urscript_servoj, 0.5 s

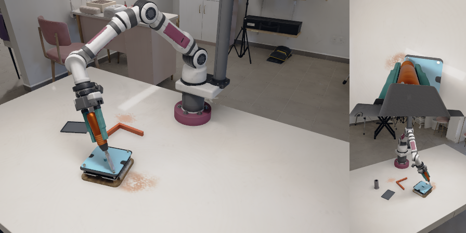R joints 21 42 79 16 72 -76, 501 -59 926, 23 47 -85, 32 -86 -39, 31. Camera 973 529 1455, -71 -46 -53, -54 84 0
servoj([0.3720, 0.7354, 1.3809, 0.2872, 1.2637, -1.3214])
rq_move(156)

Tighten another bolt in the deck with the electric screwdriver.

servoj([0.3662, 0.7110, 1.3792, 0.2640, 1.2756, -1.3015])
rq_move(255)
